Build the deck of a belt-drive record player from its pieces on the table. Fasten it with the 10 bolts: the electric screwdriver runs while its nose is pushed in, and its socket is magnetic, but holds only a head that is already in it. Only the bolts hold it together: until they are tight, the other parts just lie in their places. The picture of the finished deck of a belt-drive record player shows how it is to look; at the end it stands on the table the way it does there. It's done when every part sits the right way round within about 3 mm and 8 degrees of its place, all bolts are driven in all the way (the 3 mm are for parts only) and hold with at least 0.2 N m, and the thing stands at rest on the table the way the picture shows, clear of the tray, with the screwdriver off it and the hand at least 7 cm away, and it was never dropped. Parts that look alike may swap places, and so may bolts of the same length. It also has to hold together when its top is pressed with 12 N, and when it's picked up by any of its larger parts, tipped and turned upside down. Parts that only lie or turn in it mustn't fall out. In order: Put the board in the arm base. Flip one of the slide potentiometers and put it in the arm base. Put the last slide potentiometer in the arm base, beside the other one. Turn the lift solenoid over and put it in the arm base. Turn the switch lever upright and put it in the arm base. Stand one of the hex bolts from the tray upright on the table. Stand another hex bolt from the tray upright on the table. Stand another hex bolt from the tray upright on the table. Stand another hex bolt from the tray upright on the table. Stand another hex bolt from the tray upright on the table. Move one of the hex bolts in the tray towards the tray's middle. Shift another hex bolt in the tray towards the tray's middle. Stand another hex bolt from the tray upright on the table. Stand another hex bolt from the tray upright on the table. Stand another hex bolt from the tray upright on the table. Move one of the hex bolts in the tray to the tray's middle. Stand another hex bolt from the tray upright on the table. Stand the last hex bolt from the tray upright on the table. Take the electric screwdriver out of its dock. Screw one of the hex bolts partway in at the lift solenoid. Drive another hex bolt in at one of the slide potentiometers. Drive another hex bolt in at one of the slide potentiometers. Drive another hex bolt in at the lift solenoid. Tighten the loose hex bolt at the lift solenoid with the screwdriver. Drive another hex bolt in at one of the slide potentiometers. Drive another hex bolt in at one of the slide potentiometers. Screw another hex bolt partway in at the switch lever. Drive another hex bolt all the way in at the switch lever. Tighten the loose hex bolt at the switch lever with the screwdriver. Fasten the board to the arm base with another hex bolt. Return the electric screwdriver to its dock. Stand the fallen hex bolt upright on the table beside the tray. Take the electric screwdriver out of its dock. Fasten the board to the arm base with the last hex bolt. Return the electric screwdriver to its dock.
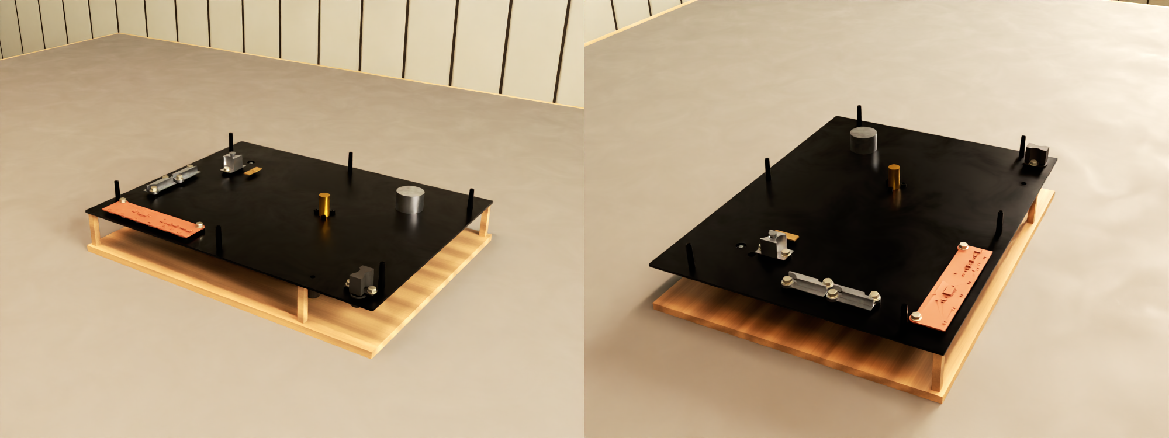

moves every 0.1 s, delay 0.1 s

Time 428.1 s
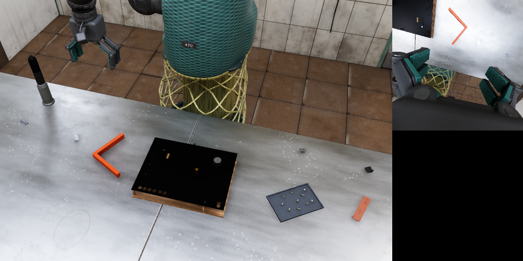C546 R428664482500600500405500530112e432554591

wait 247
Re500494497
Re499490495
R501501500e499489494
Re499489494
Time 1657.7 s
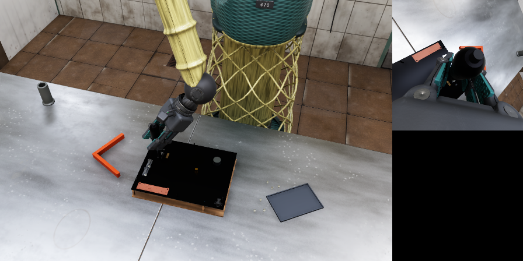C546 R471705439441581494459477588029e472552489

R501497494504500500500
R501495497
R501494499
hold
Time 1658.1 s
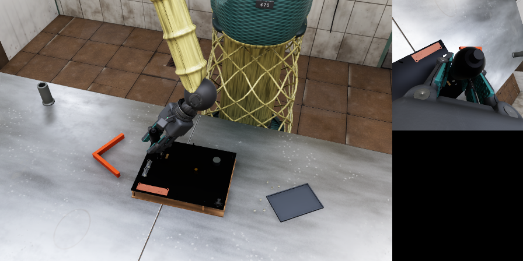C546 R471704436441581498459472587029e472554488

hold
hold
hold
hold
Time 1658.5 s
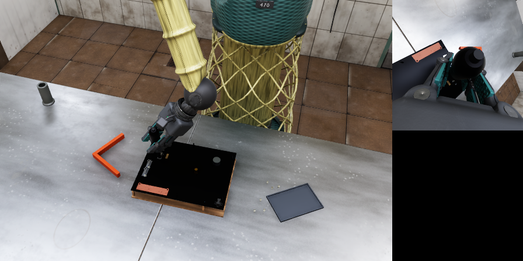C546 R471704436441581498459472587029e471554488

hold
R501499501501500500500
hold
hold
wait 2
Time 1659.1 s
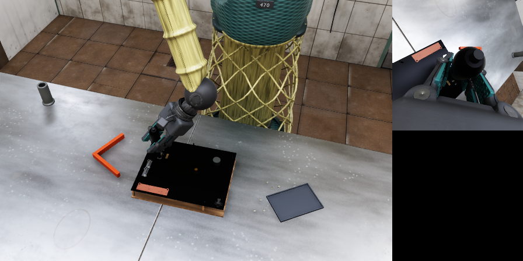C546 R471704436441580498459472587029e472554488

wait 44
R501495502498500499500
R500487506495500499500
R500480511491500499500
R500477514488500499500
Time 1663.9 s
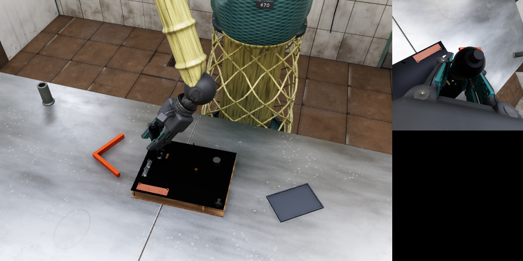C546 R471701438441581494459477588029e471551490

R503478510490499500500
R508480501495496500500
R517483492498492500500
R527486485498487500500
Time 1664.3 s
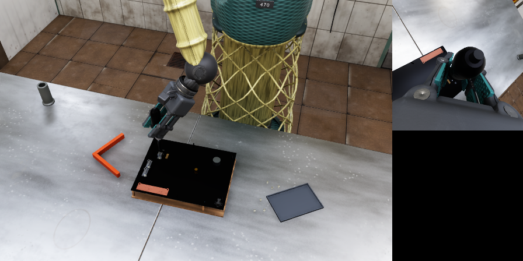C546 R474692440442580482455488588029e472542498

R533489482498483500500
R535492481498481500500
R535496481498481499500
R537499481498480498500
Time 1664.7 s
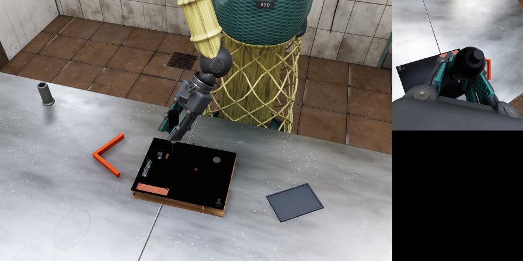C546 R487688432449579466435490575029e477539498

R537500481498480498500
R536501482498481499500
R536503482498481499500
R535504481498481498500
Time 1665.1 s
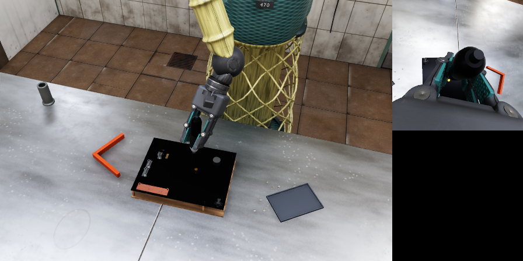C546 R503689424462579451416493554029e481539496

R536505481498480498500
R536506482498480498500
R537507482498481498500
R538508481499481497500
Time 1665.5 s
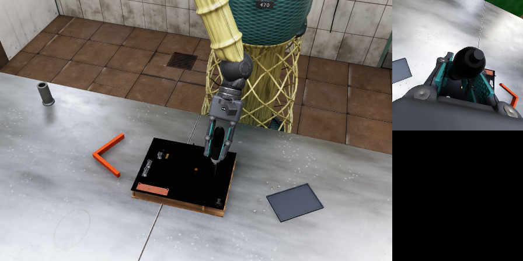C546 R518691416479578441404496528029e483543492

R538511480499480497500e492521486
R537513481499480497500
R535514481498481498500
R534516482498481498500
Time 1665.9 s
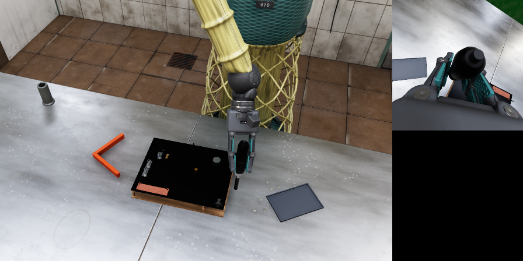C546 R534697408499578437400499500029e483550487

R531517485499483498500
R522517488500487498500
R514515492500492498500
R508513497500495499500
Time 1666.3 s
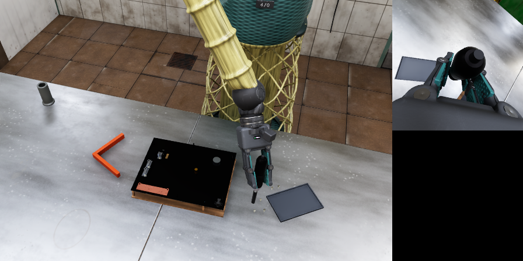C546 R546704401515577438402501479029e482560480

R504509499
hold
hold
hold
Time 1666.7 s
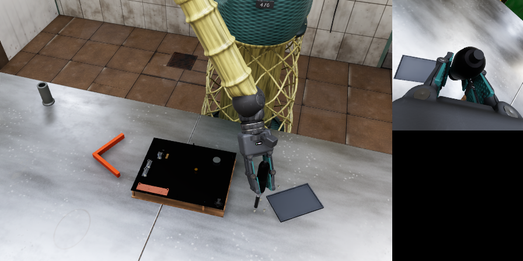C546 R547707401517577438403502476029e481565478

R500499500499500500500
R500499500
hold
hold
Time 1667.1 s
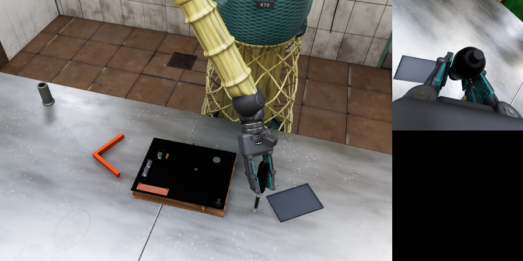C546 R547707401517576437403502476029e480566478

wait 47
R500501501
R499504502
R499506501e493509498
R499506500
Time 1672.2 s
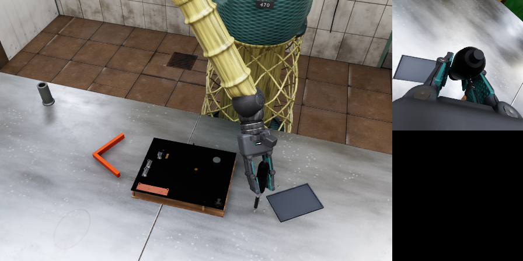C546 R547708401517576437403502476029e480566477

R499505500
R500503501
R501502501
R501501501
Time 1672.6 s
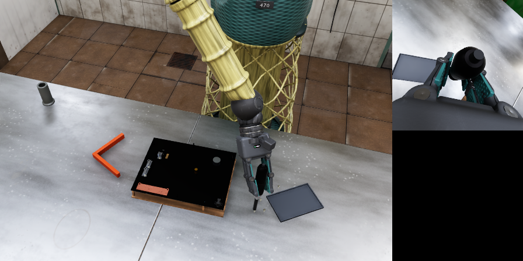C546 R547711401517576437403502476029e478569476

hold
R500500501
hold
hold
hold
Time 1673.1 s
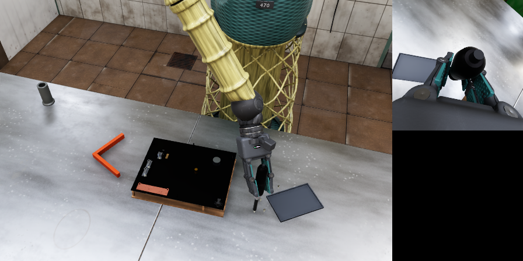C546 R547712401517576437403502476029e478570476

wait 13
R501499500
hold
R500499500
hold
hold
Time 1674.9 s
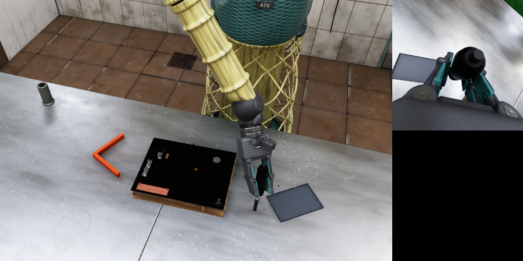C546 R547712401517576437403502476029e478570476

hold
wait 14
R500501501
hold
hold
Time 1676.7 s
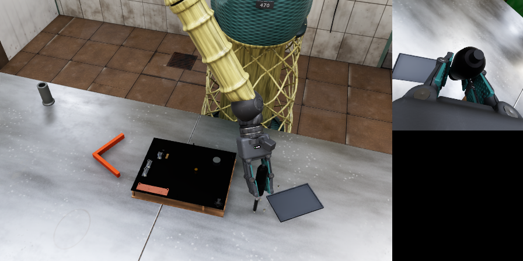C546 R547712401517576437403502476029e478570476

hold
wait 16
R500500500
R500500500500502500500
R500499500500505500500
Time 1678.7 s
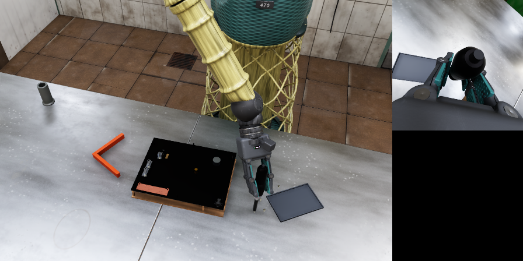C546 R547712401517576437403502476029e478571476

R500499500500507500500
R500499500500508500500
R500499500500509500500
R500500501500509500500
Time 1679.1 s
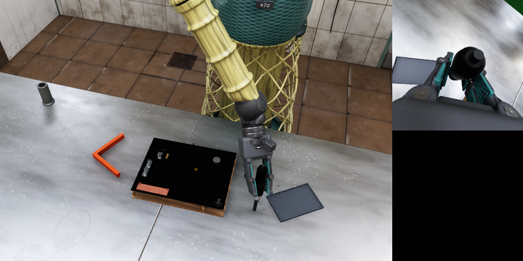C546 R546712401511576436401502485029e481570475

R500500501500509500500
R500500500500509500500
R501500500500510500500
R501500500500510500500
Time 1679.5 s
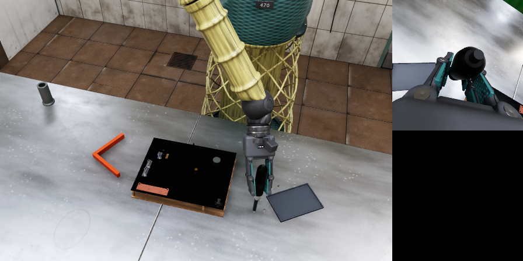C546 R546712401502576435400502498029e487569474

R501500500500509500500
R500500500500509499500e506503497
R500500500499509499500
R500500500499509499500
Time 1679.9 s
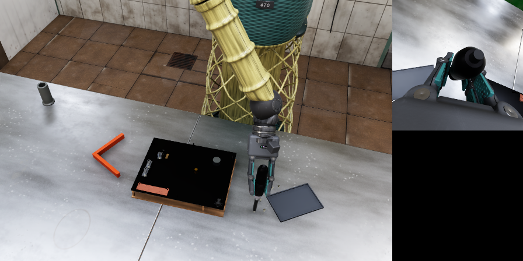C546 R546712401493576436401501512029e492569473

R501500500500508500500
R501500500500507500500
R500500500500506500500
R499500500500505500500
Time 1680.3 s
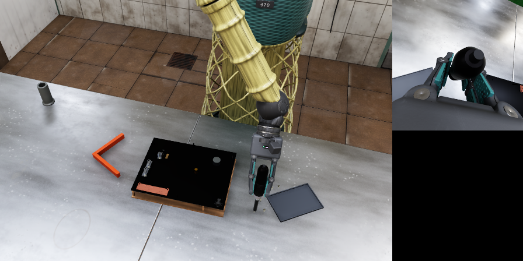C546 R546712401485576437403502524029e496569473

hold
hold
hold
hold
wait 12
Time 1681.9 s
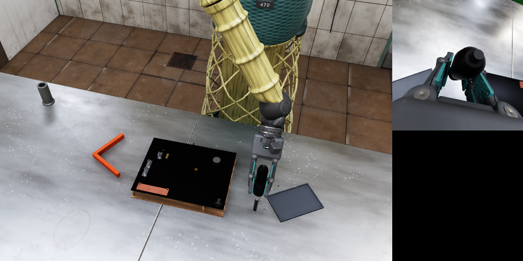C546 R546712401483576438404502528029e497569472

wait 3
R500500500500501500500
R500500500500503500500
R500500500500505500500
R500500500500507500500
R500500501500508500500
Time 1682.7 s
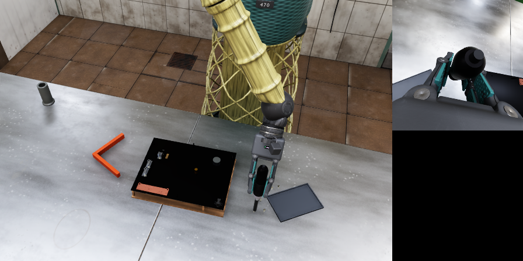C546 R546712401480576439406502533029e498569472

R500500501499508500500
R500500501499509500500
R500500500500509500500
R500500499500509500500
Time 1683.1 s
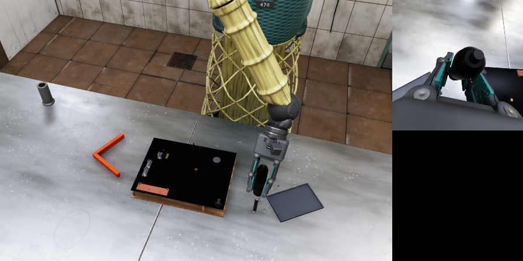C546 R546712401472576441411502545029e502570471

R500500500500509500500
R500500500500510500500
R500500500500510500500
R500500500500509500500
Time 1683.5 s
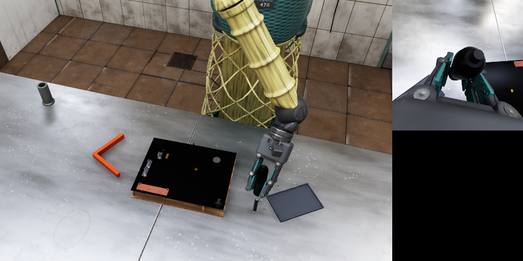C546 R545712401464576447418501557029e505571470

R500499500499509500500
R499499500499509500500
R500499501500508500500
R500499501500507500500
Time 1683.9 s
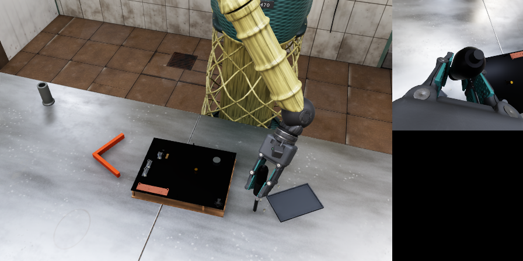C546 R545712401457576451427502568029e508573470

R500499500500506500500
R500499500500505500500
R501500500500503500500
hold
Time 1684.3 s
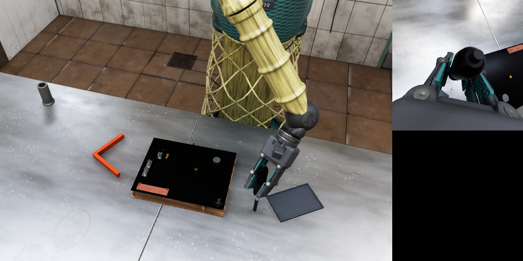C546 R545712401453576455433502574029e509574469

hold
R500499500
hold
hold
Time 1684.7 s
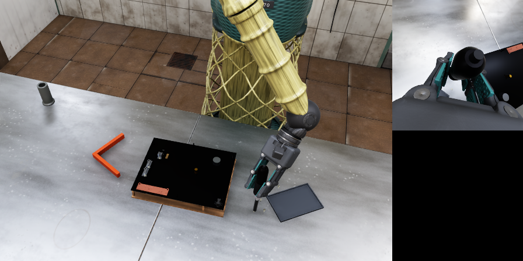C546 R545712401453576456433502574029e509575469

hold
hold
hold
hold
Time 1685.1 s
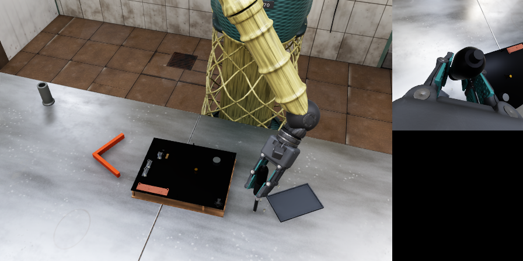C546 R545712401453576456433502574029e509575469

hold
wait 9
R500499501500502500500
R500499501500505500500
R500499501500507500500
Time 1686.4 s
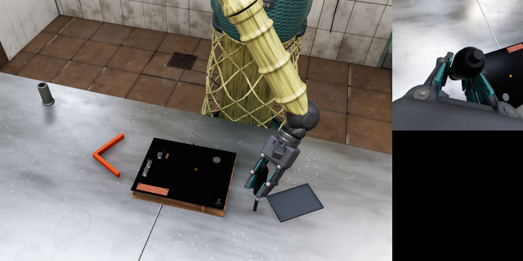C546 R545712401453576456434502575029e509575469

R501500501500508500500
R501500500500509500500
R500499500500509500500
R500499501500509500500
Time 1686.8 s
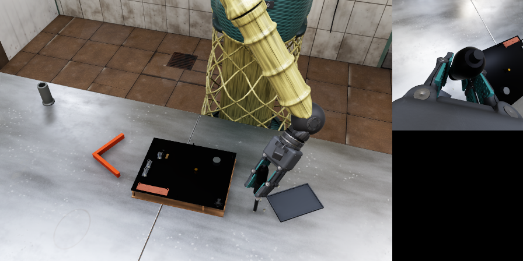C546 R545712402448576462443502582029e511577468

R500499501500509500500
R500500501500509500500
R500500501500510500500
R500499501500510500500
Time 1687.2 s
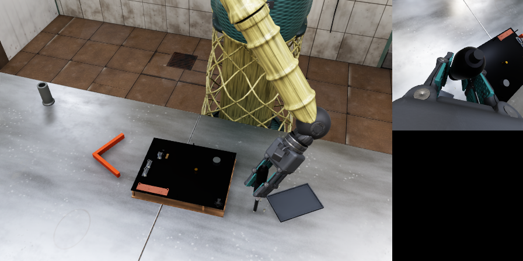C546 R545712402443576469454502589029e512579467

R501499501500509501500
R501499500500509501500
R501500501500509500500
R500499500500508500500
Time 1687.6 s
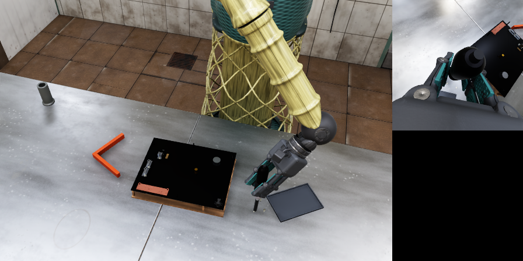C546 R545712402439576478467502595029e514582466

R500499500500507500500
R499499500500506500500
R500500501500505500500
hold
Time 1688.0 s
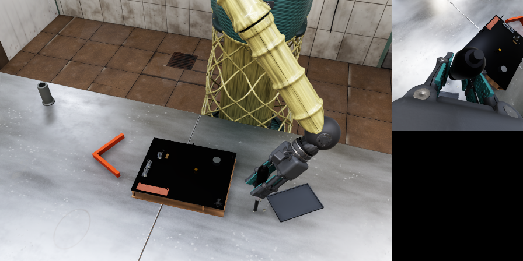C546 R545712402437576485478501598029e514584465

R500499500
hold
hold
hold
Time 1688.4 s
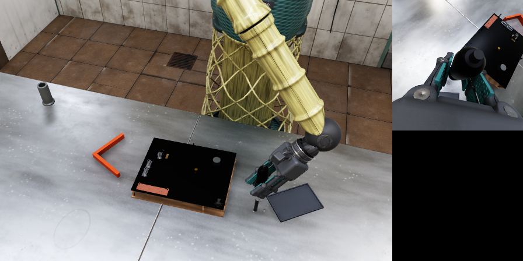C546 R545712402437576486480501598029e514585465

hold
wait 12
R500500500
R500500500500498500500
R499500501500496500500
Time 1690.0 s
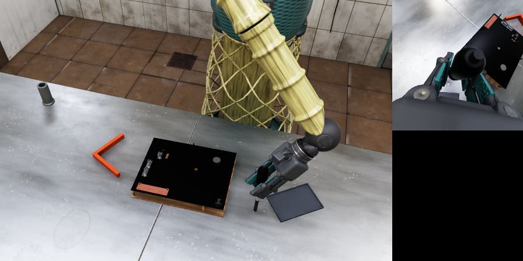C546 R545712402437576486480501598029e514585465

R499499501500494500500
R500499501500492501500
R500500500500491501500
R501500500500491501500
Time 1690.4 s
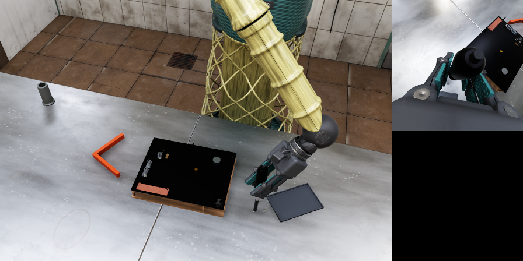C546 R545712402439576480472502596029e513583466

R500500500500491500500
R500500500500491500500
R500500501501491500500
R500499501501491501500
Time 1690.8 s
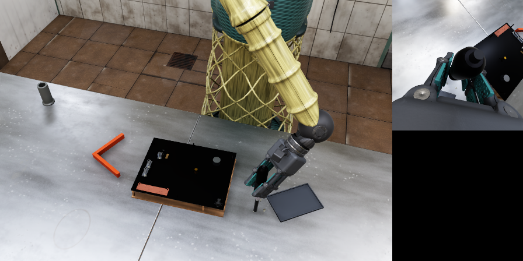C546 R545712402442576472459502591029e512580467

R500499500501491501500
R500499499500491500500
R500499499500491500500
R499499500500490500500
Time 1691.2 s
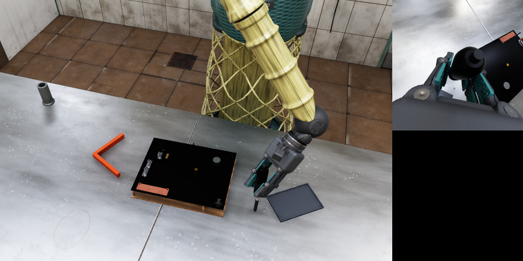C546 R545712402446576465447502585029e511578468

R500499500500491500500
R500499500500493500500
R500499500500494501500
R501499500500495500500
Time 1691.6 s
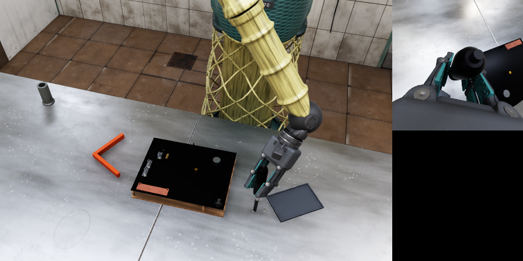C546 R545712401451576458437502577029e509576468

R501499500500497500500
R500499500
hold
hold
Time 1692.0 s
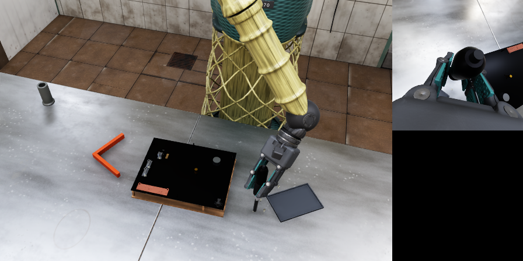C546 R545712401453576456433502574029e509575469

hold
hold
hold
hold
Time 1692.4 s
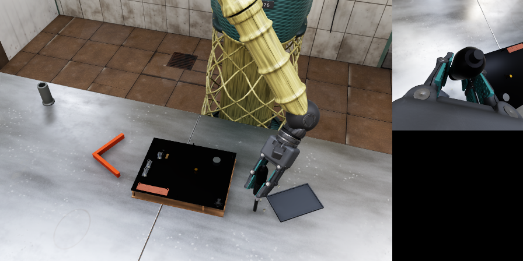C546 R545712401453576456433502574029e509575469

hold
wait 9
R500500500
R501501500
hold
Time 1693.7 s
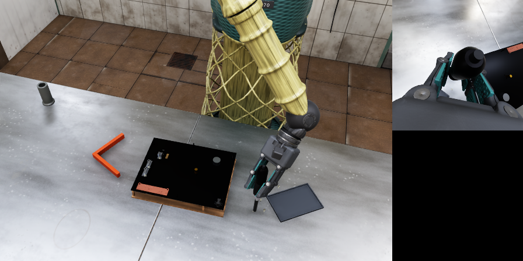C546 R545712401453576456433502574029e509575469

R500500501
hold
hold
hold
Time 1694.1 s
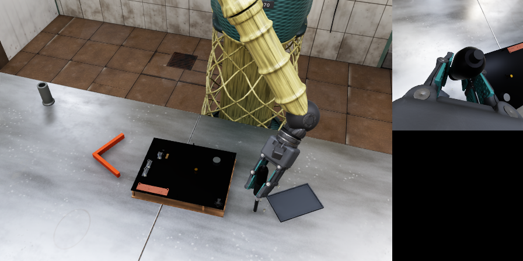C546 R545712401453576455433502574029e509575469

R500500500
hold
hold
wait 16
R500497500
